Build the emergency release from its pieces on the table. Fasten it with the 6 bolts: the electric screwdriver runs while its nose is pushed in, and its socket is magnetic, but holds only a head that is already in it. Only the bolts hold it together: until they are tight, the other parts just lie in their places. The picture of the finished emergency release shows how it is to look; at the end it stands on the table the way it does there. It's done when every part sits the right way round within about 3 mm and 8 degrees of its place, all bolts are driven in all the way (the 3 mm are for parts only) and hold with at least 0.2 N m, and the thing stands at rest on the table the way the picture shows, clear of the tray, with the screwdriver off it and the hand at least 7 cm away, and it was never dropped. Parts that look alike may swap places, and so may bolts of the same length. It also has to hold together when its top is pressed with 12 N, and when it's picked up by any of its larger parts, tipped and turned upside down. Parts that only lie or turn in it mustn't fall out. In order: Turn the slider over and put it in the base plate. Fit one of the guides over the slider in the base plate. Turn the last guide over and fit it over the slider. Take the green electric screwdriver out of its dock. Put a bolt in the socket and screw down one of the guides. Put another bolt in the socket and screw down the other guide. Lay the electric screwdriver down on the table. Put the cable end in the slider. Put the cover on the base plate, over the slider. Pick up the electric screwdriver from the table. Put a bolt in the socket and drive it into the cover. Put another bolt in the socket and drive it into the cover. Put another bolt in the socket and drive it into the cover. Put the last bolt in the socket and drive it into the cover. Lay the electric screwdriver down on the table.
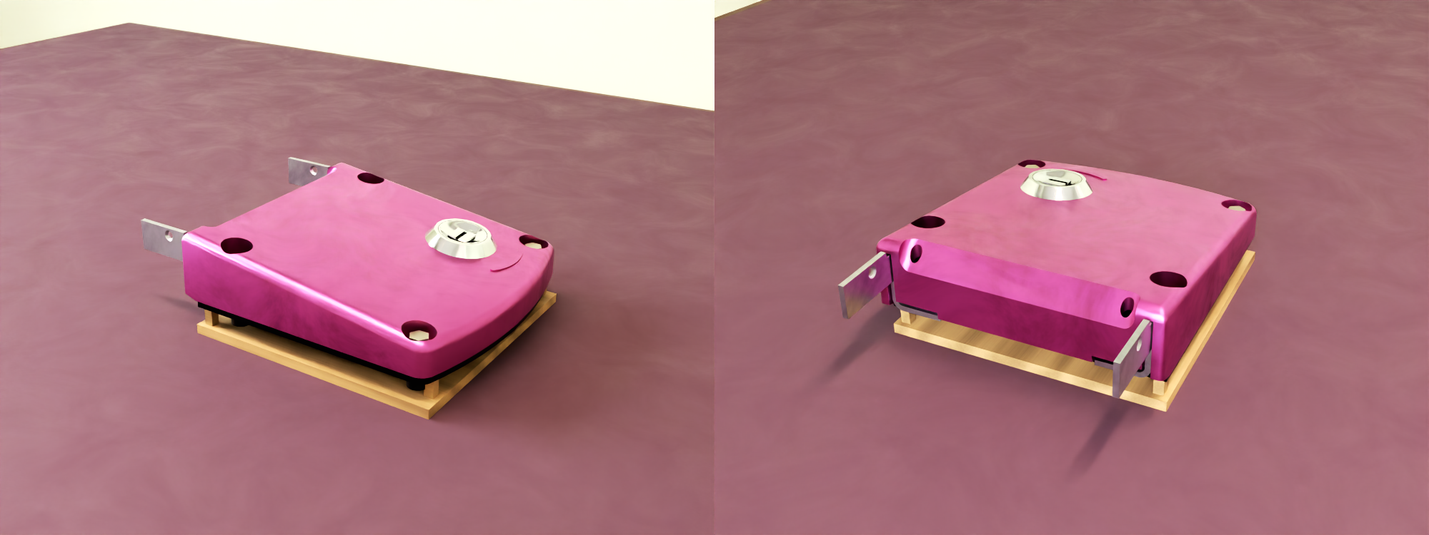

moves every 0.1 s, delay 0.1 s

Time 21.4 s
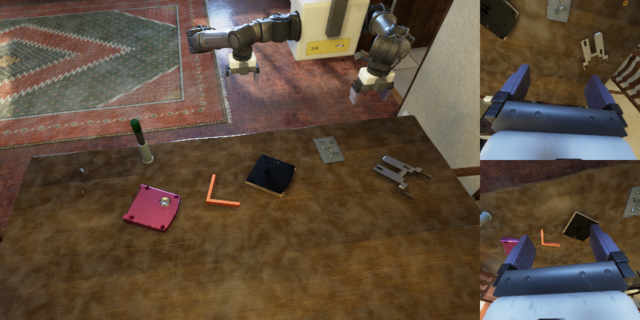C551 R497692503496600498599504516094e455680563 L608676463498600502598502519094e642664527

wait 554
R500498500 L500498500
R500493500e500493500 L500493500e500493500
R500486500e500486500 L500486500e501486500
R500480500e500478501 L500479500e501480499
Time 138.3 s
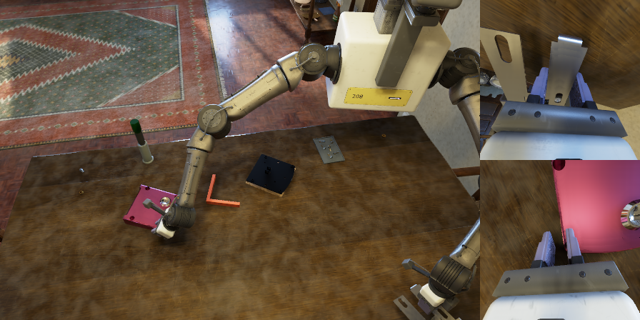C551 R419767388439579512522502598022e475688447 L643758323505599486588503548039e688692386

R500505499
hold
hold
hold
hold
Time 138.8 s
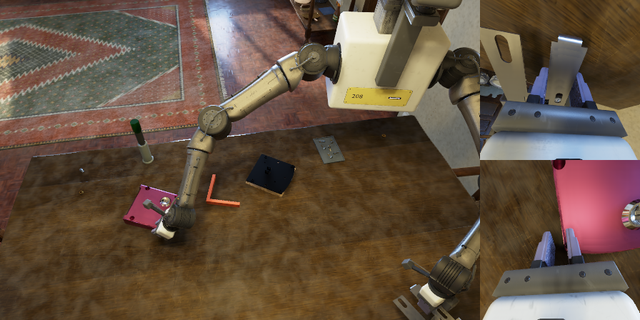C551 R419768387439579513522501597023e476688447 L642758323505599486588503548039e688692386

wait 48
R502504500499498500500
R505504499499497500500
R508504499499496500500
R511503498500494500500
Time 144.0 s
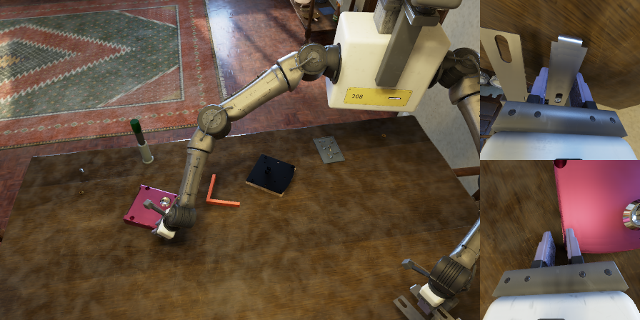C551 R420768387439578511520502598022e475688448 L642758323505599486588503548039e688692386

R516503496500493500500e496494505
R520503495500492499500
R523503493499491498500
R526504492499490498500
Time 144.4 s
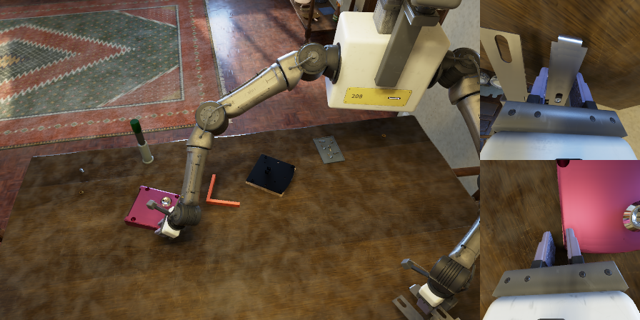C551 R423768387437577506511502599022e473686450 L642758323505599486588503548039e688692386

R527505491499490498500
R531506490499489498500
R535507489499489497500
R536507489499489496500
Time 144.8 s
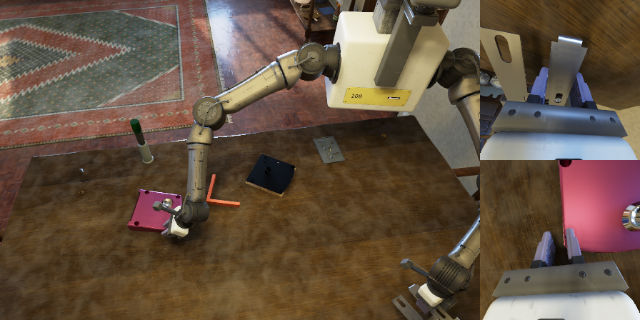C551 R429767385436577497497501600023e472684454 L641758323505599486588503548039e688692386

R535509488499491496500
R520503493499494499500
R505498497499496500500
R502499499
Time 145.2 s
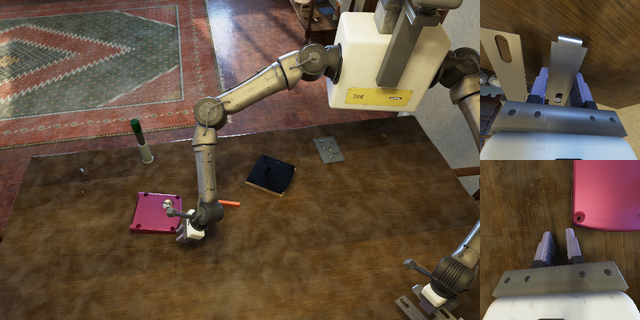C551 R442769381439578488483502599022e471684454 L643758323505599486588503548039e688692386

hold
hold
hold
hold
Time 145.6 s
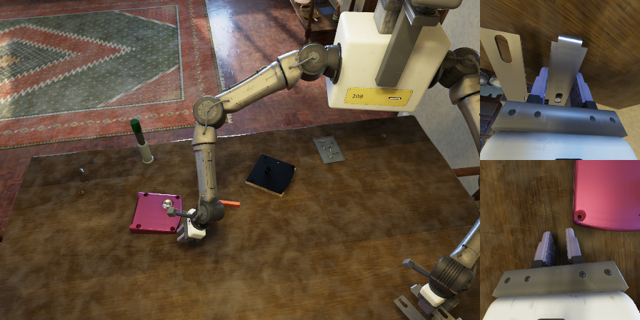C551 R442769381439578487482502598022e471684455 L643758323505599486588503548039e688692386

hold
hold
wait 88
R500499500 L500497499
R500496500500500500540 L500493499
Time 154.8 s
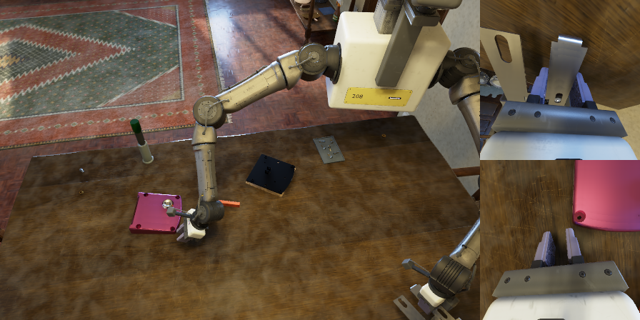C551 R442769381439578487482502598022e471684455 L642758323505599486588503548039e688692386

R501489499500500500540 L500483499
R502480500500500499540 L501472499
R499470503499502498540 L501462499
R493464509499505496540 L500456500
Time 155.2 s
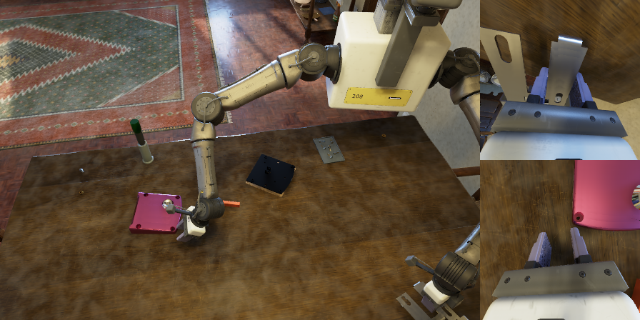C551 R443763381440579487482503598041e470682456 L643750323505599486588503548039e690689386

R485464516498510493540 L499451500e510475495
R478467523497514490538 L500448499
R472469527496516489500 L501452498
R469469528496517488500 L501461500
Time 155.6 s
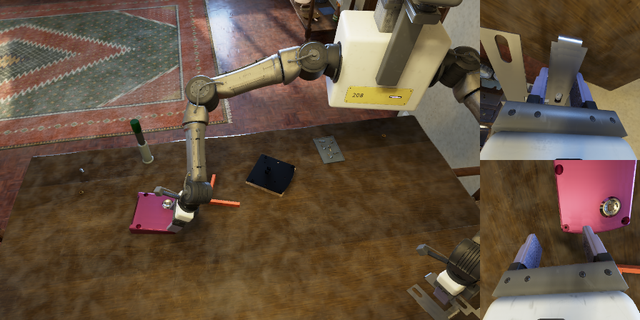C551 R434747390449586494501508600080e465670467 L643727323505599486588503548039e695677383

R468467529496517487500 L500475500
R469467528496517487500 L500487500
R469468529496518488500 L499495500
R469469528496518488500
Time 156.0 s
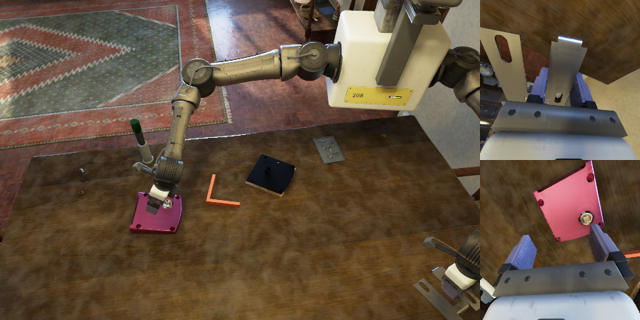C551 R421733402464593499528512595092e462662477 L643721323505599486588502548039e696675383

R470468528496518487500
R470468528496517487500
R469467529496518487500
R468466529496518487500
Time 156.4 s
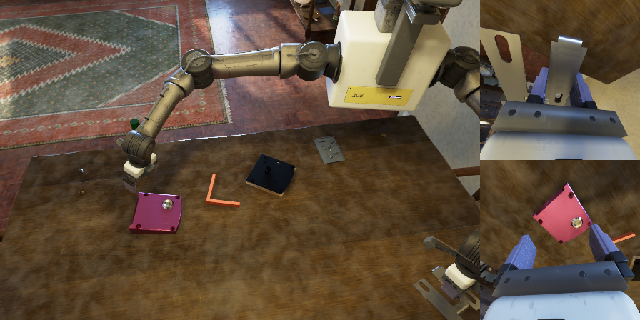C551 R408719415482598500554509584092e462658481 L643721323505599486588503548039e696675383

R470469527496517489500
R476474521497514491500
R485483513498509494500
R493492506499504497500
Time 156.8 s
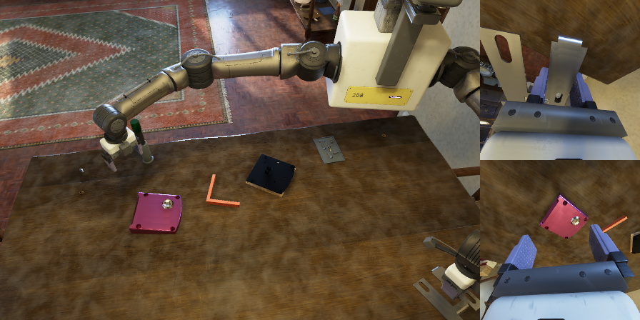C551 R398709424496600498570505572092e462657479 L643721323505599486588503548039e696675383

R498498502500502499500
hold
hold
hold
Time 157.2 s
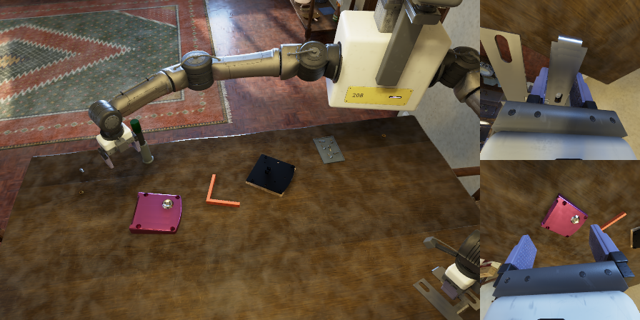C551 R397708425497600497572504570092e462658477 L643721323505599486588503548039e696675383

hold
R500501500 L500500500
R500506500e500507500 L500505500
R500513500e500514500 L500512500
R500520500e500521499 L501519500
R500525500e500526500 L500523499e501522499
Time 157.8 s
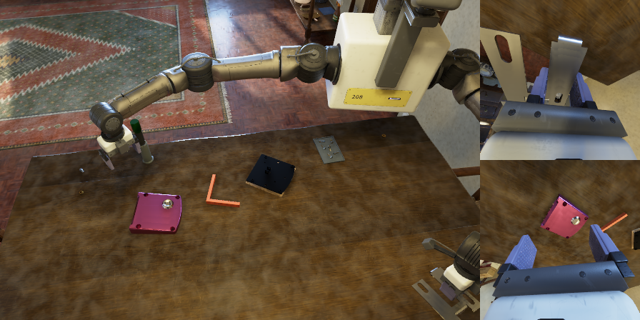C551 R397711425497600498572504570092e462660477 L643724323505599486588503548039e696677383

R500530499e500531500 L500529499e501528499
R500533500e500534500 L500531500e501532499
R500534500e500535500 L500533500e501535499
R500534500e499534501 L500532500e502534498
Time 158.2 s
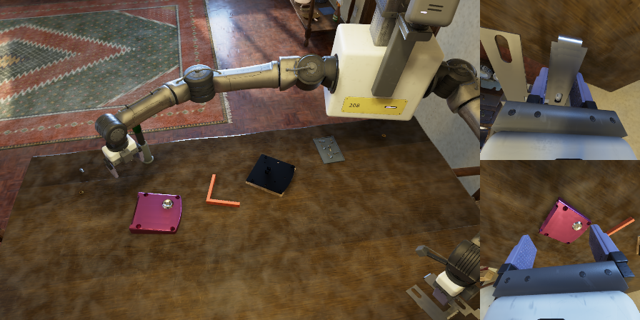C551 R397723424497600497572504570092e462673477 L643736323505599486588503548039e696689383

R500531499e499531501 L500531500e503532497
R500528499e499528501 L500526499e503529496
R500522500e498523501 L500521499e503524495
R499515500 L500514499e504517495
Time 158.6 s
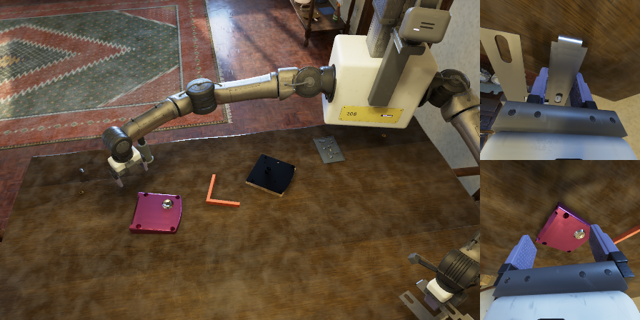C551 R397736425497600497572504570092e463686477 L643749323505599486588503548039e695702384

R499507500e498508501 L500507499e504510495
R500503499
hold
L499498500
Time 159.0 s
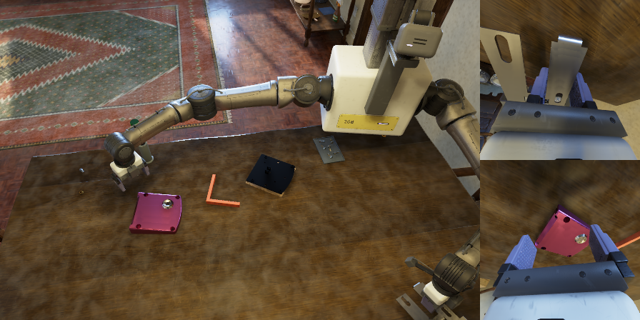C551 R397741424497600498571504570092e462691477 L643753323505599486588502548039e696707383

hold
hold
hold
hold
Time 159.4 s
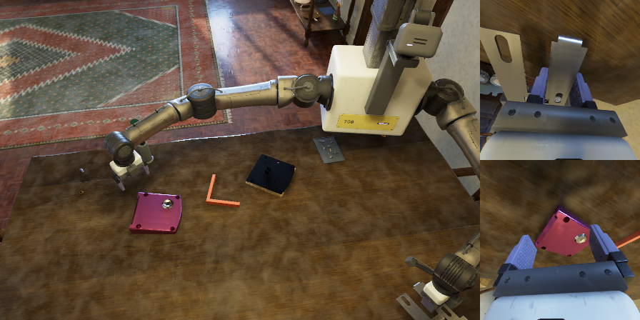C551 R397740425497600498572504570092e462690477 L643753323505599486588503548039e696706383

R500502500
R500506500
R500514499
R500524499
R499533500
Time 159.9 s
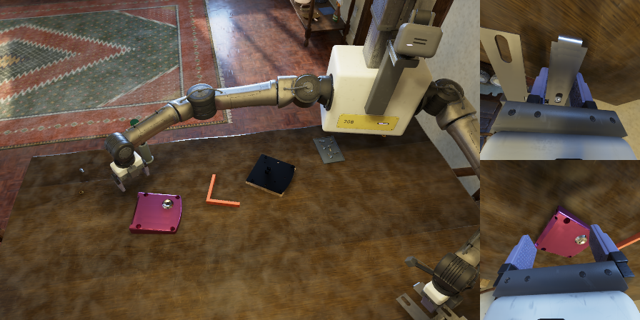C551 R397743424497600497572504570092e462691477 L643753323505599486588503548039e696706383

R499537501
R500533500
R500523500500499500500
R499512499
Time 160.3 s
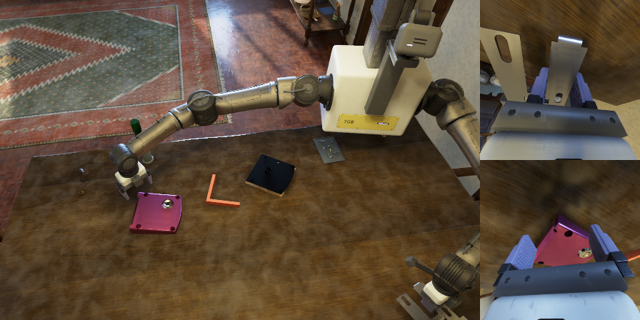C551 R397757425497600498572504570092e463696474 L643753323505599486588503548039e696706383

R499505499
hold
hold
hold
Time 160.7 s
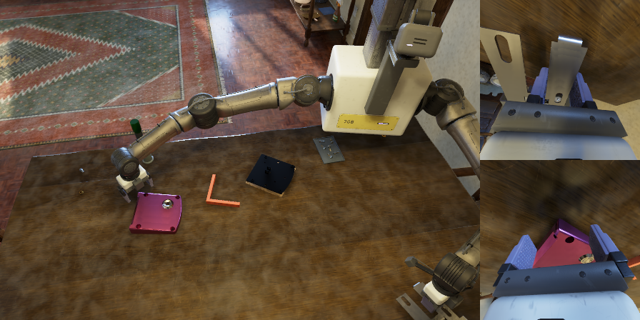C551 R396760424497600498571504570092e463698472 L643753323505599486588503548039e696706383

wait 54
R501501500
R501502500
R501506499
R501512499
R502517499
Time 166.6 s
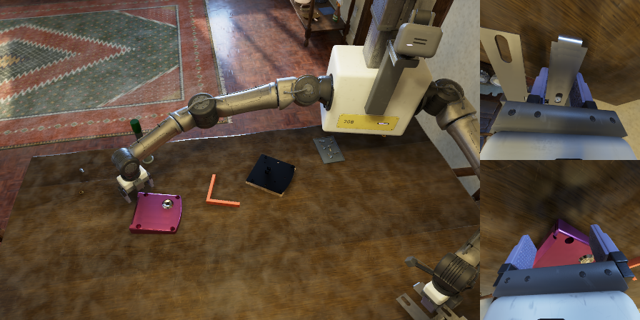C551 R397761424497600498571504570092e463698473 L643753323505599486588503548039e696706383

R501519499
R500518499500501500500
R500516499
R500512499
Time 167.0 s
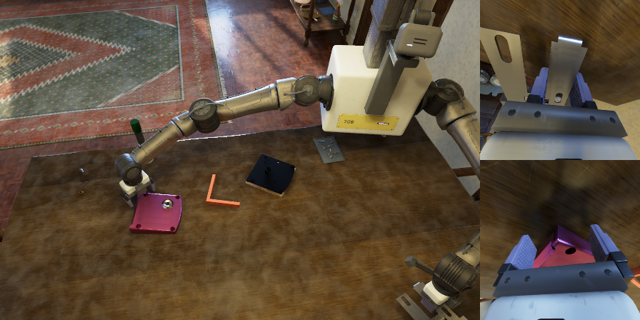C551 R397770424498600498572503570092e465703469 L643753323505599486588503548039e696706383

R501506499
R503502497
R505501495
R507501493
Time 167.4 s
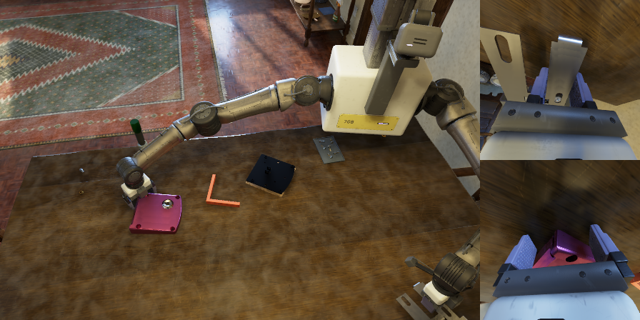C551 R398772424498600498572503570092e465704469 L643753323505599486588503548039e696706383

R510500491
R512499490
R515501488499499499500
R518501486499498499497
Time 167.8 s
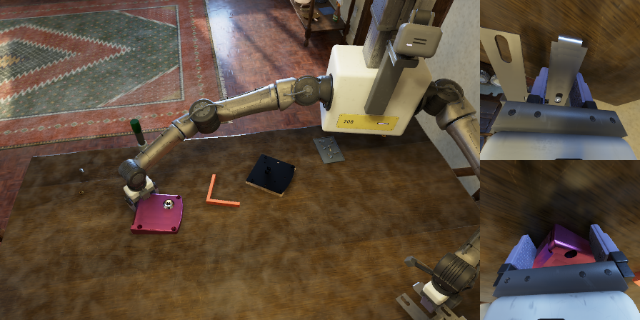C551 R401772421497600498572504569093e464703471 L643753323505599486588503548039e696706383

R521502484499498499509
R525500482
R528499479
R529501479
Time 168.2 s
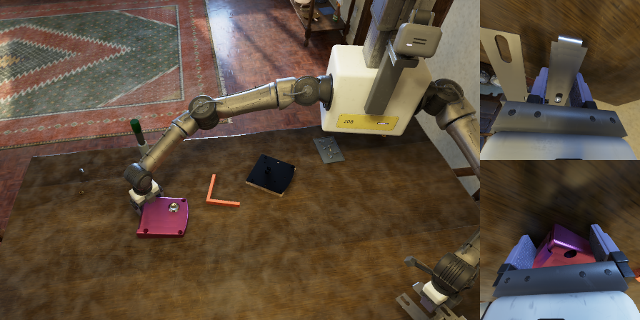C551 R409772415497600498571504571091e464700474 L643753323505599486588503548039e696706383

R527501481500499499500
R527500481
R525500483
R518501487
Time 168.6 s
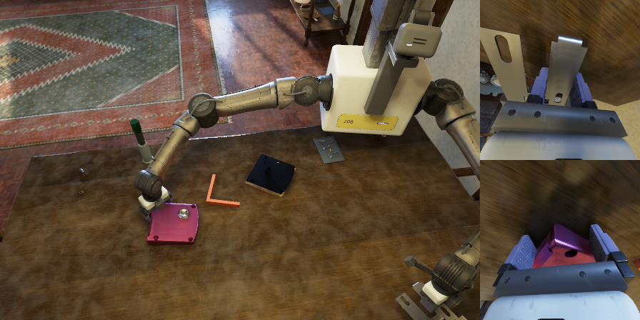C551 R418772408497600499570503571093e463700475 L643753323505599486588503548039e696706383

R510500492
R506500495
R504502497499499499500
R503501498
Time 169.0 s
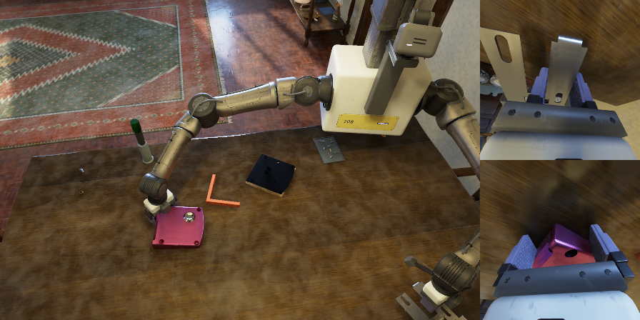C551 R421772406497600498570503571093e463700475 L643753323505599486588503548039e696706383

hold
R503502498
R502500498
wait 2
R502502498
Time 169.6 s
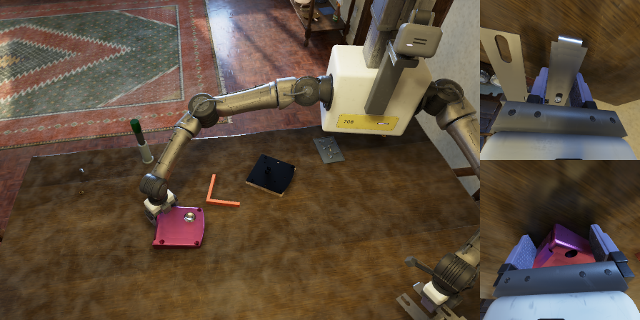C551 R422772406497600498570504571093e463700475 L643753323505599486588503548039e696706383

R502500498
R502502498
R502500499
R502502499
R501500499
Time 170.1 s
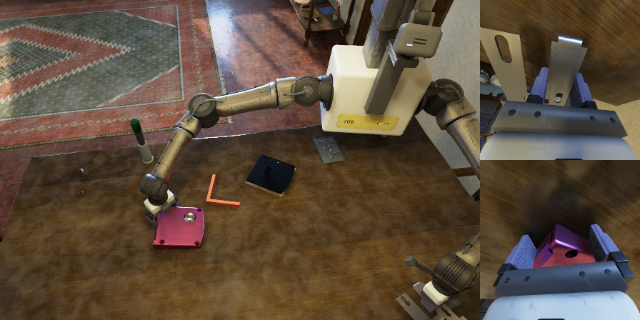C551 R422772406497600498570504571093e463700475 L643753323505599486588503548039e696706383

R501500499500500500497
R501502499
R501500498499500500490
R501500498499500500490
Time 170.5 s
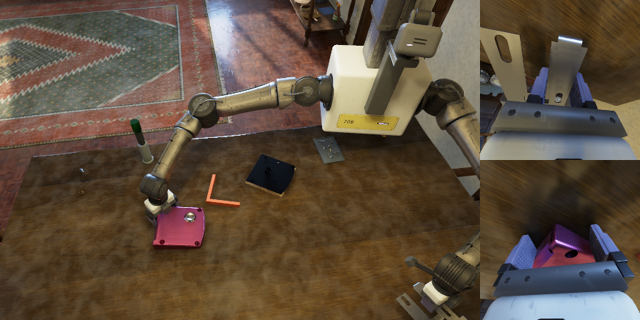C551 R422772406497600498570504571092e463700475 L643753323505599486588503548039e696706383

R501501498
R502502498500499499508
hold
hold
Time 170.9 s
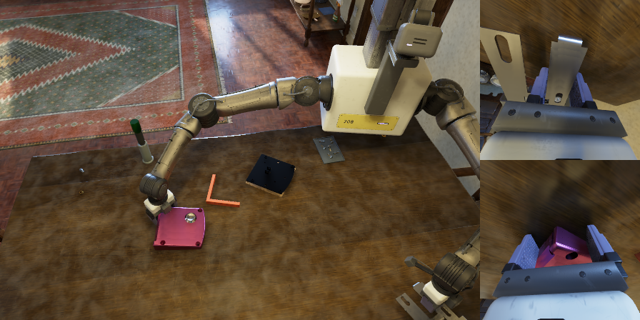C551 R422772406497600498570503572083e463700475 L643753323505599486588503548039e696706383

hold
hold
hold
hold
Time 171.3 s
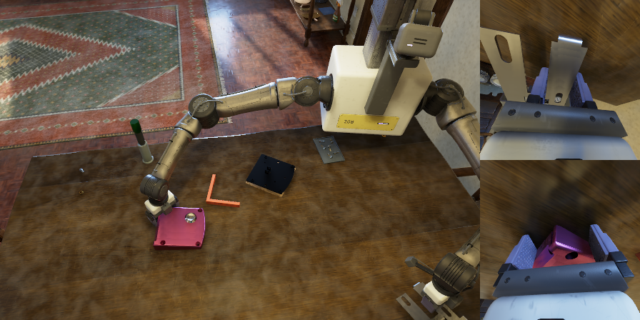C551 R422773406498600497570503572092e464700475 L643753323505599486588503548039e696706383

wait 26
R501500499
R504500498
R507500496
R512500494
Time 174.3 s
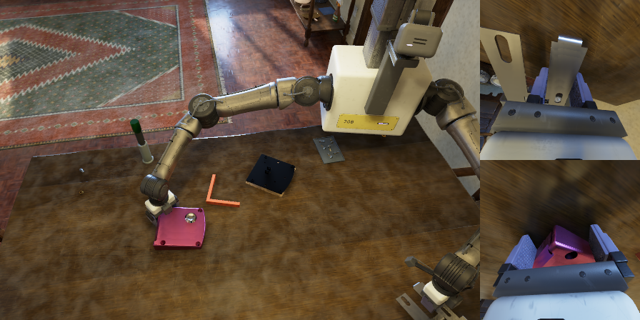C551 R423772406498600498570504571092e463700475 L643753323505599486588503548039e696706383

R517501491
R522501489
R525501487
R528501485499499499500
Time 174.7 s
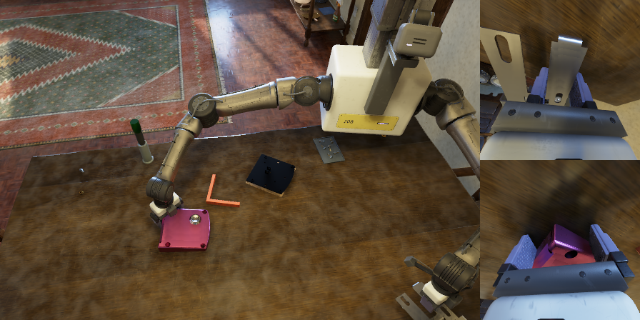C551 R428772403497600498570504571092e463700475 L643753323505599486588503548039e696706383

R530502484499498499500e500498497
R533500484
R536501484
R537500484
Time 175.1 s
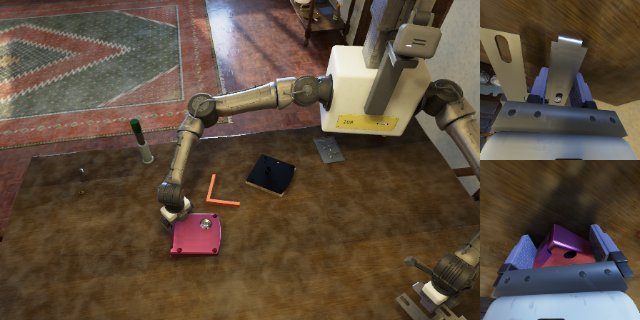C551 R439772398496600498569504572093e463699474 L643753323505599486588503548039e696707383

R537499484499498499500
R538499484
R537502485
R536500486499498499500
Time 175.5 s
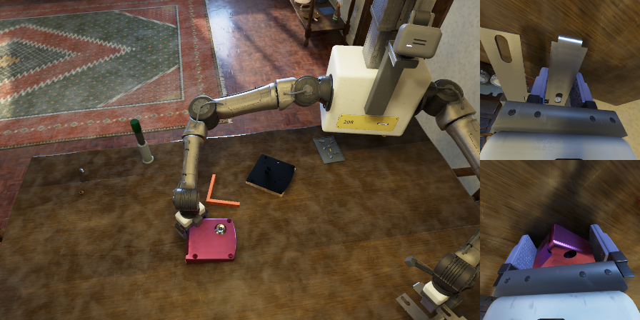C551 R454772392496600497569505572093e464701472 L643753323505599486588503548039e696707383

R536503487
R537502488
R538502489500498498500
R541499489
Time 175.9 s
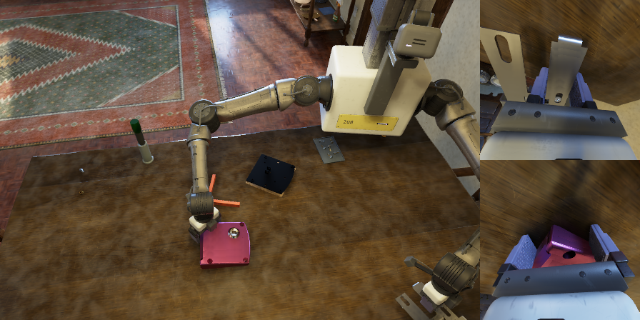C551 R465772388496600497568505573093e465703470 L642753323505599486588503548039e696707383

R542500488500498499500
R538500489
R532499492500498499500
R523498494
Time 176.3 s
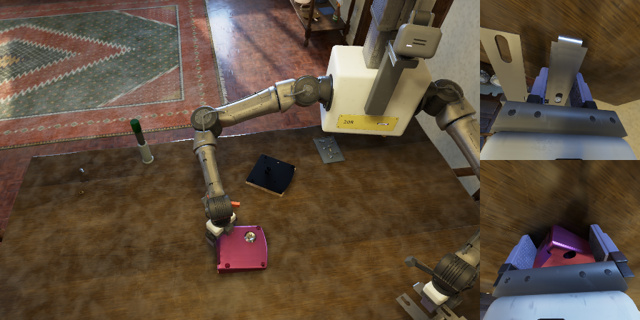C551 R479772384497600497568505573092e466706465 L643753323505599486588503548039e696707383

R515501496
R509500497
R505501498
R504500498
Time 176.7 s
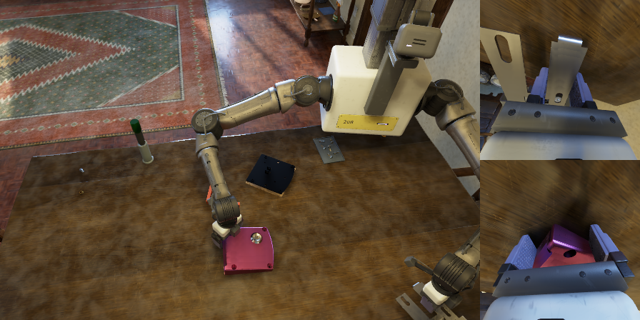C551 R484772383497600497567504574092e467708463 L643753323505599486588503548039e696707383

R503500499
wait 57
L500498499499501500500
R501500500 L500497500499503501500
R499497502 L499495502498507501500
